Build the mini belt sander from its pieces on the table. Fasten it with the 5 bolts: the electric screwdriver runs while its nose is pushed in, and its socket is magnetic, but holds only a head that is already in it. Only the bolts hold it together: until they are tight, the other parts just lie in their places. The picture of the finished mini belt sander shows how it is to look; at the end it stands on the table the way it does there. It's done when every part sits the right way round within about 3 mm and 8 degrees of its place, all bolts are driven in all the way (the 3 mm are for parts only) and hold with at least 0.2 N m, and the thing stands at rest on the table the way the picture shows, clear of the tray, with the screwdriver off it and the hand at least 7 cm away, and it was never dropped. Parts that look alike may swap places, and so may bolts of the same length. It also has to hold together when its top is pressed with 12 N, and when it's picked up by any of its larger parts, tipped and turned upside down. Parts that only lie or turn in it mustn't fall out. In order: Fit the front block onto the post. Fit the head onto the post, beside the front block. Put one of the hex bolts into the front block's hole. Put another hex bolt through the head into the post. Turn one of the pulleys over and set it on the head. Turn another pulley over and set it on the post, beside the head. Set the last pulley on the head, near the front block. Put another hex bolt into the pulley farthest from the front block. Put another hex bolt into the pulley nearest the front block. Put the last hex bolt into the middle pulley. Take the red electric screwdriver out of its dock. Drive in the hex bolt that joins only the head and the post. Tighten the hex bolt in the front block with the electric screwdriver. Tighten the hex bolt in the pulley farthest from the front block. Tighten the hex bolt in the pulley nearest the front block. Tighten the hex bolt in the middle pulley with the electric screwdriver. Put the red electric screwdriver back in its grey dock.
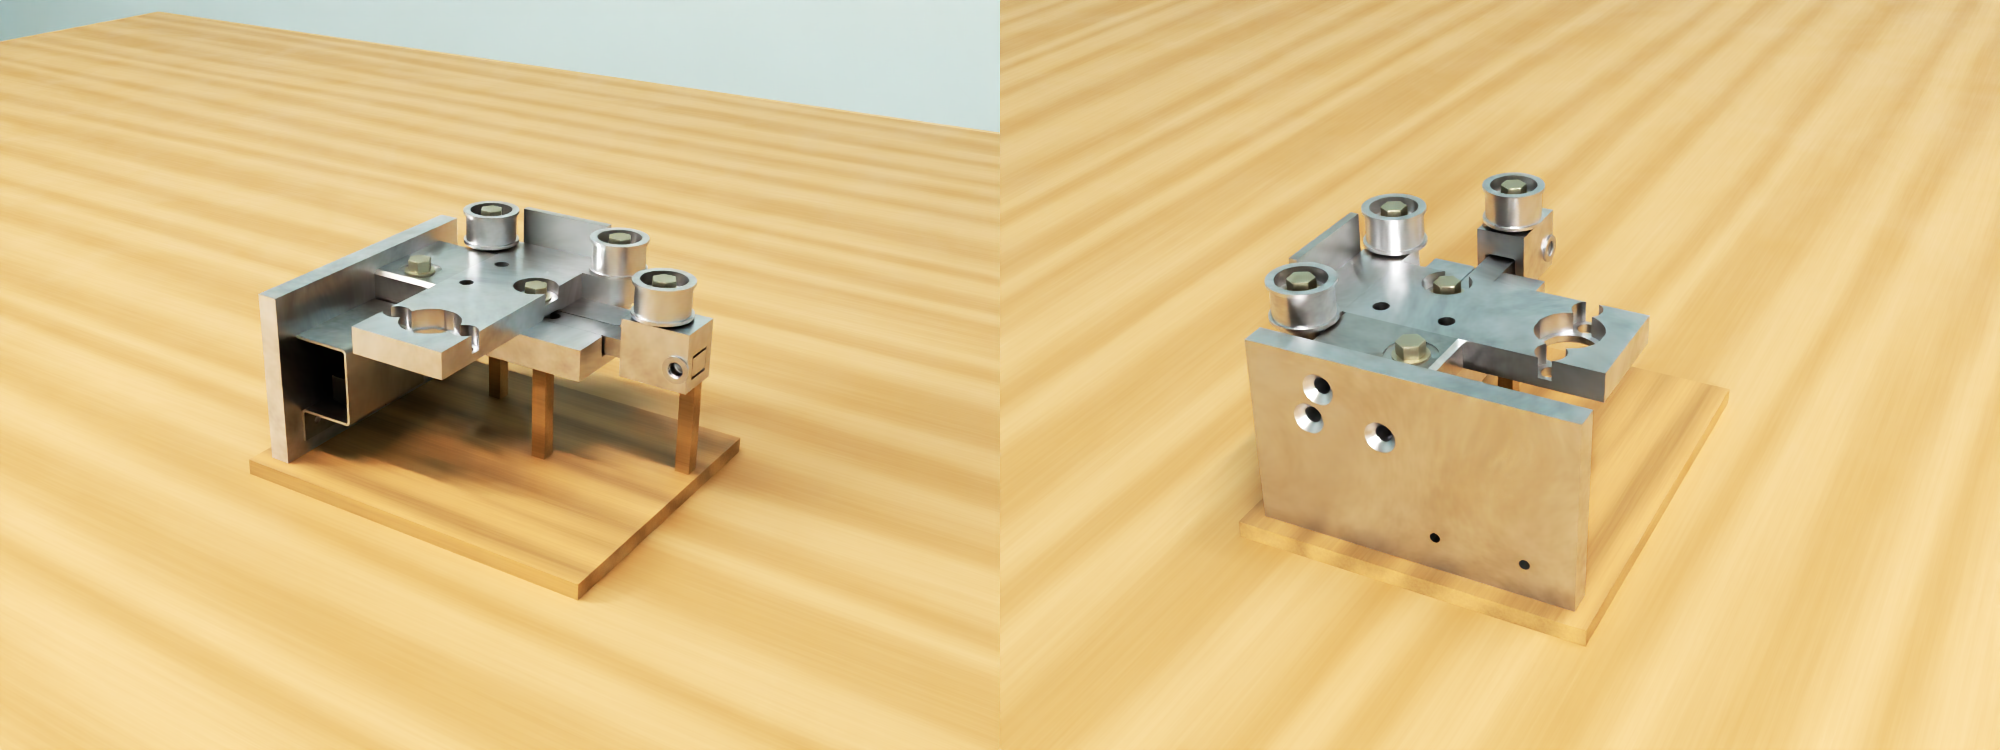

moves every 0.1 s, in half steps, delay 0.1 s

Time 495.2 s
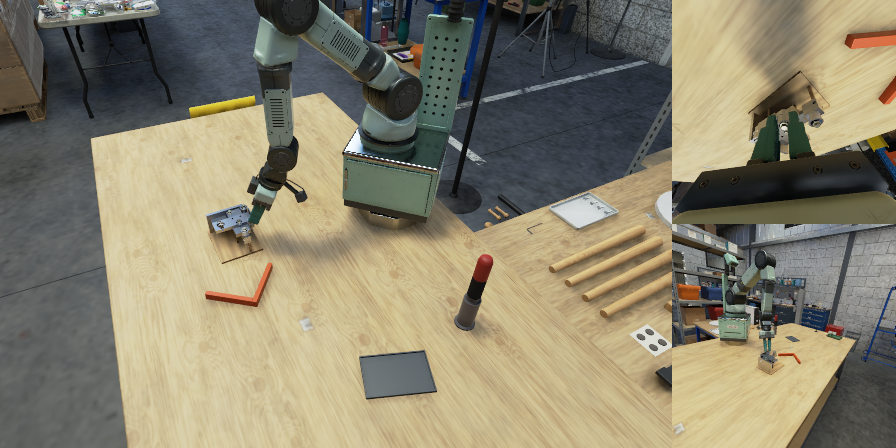C541 R445690470459591501494499400017e475555473

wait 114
R500490500
R502472498
R503452493
R504438489500496500500
R508430476500492498500
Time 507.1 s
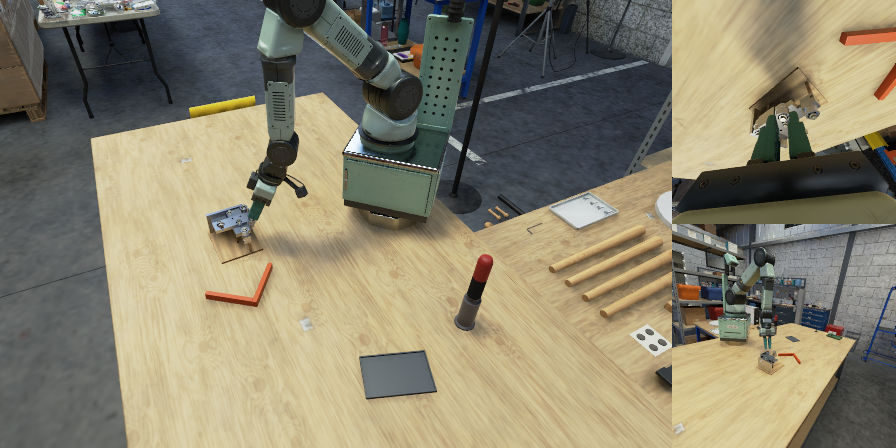C541 R445683469459591501494499400017e484547474

R514422455501486496500
R521422435501480494500
R527430422501476494500
R536442416501474494505
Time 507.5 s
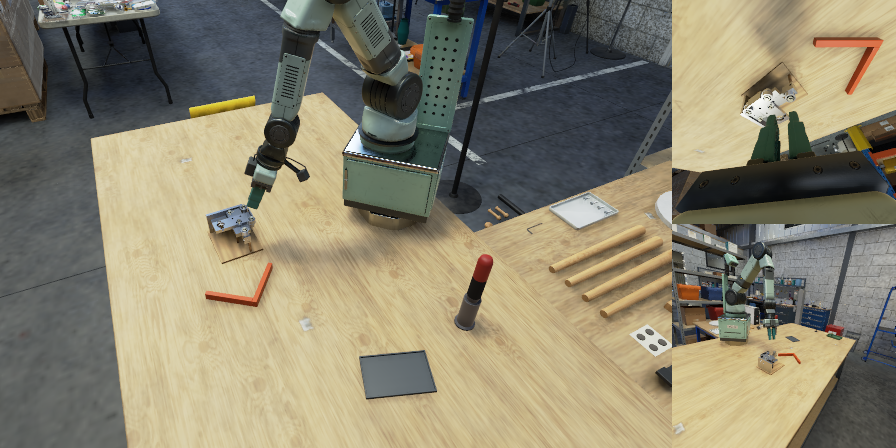C541 R449667459462593497505499400017e505537468

R546452413503472491500
R555460411503470491509
R566466411503468493500
R572470412503468493504
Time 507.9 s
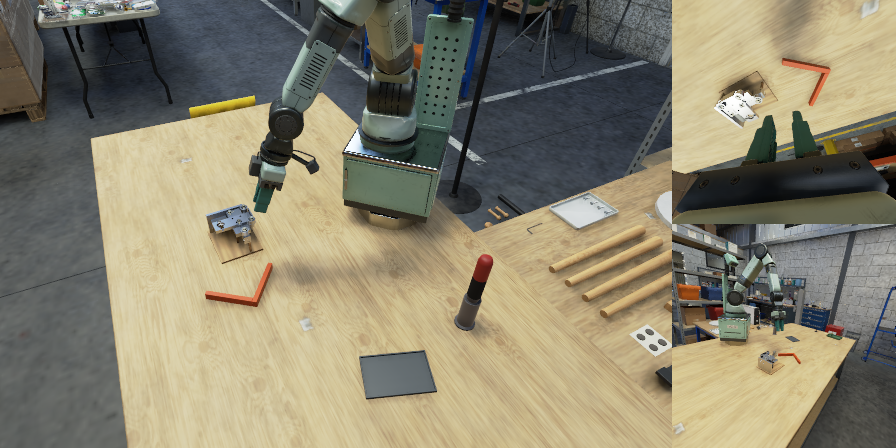C541 R458657441469595491526499403026e524536462

R573474418503470493500
R576478422503470491504
R580482425505468491500
R585486428505468493504
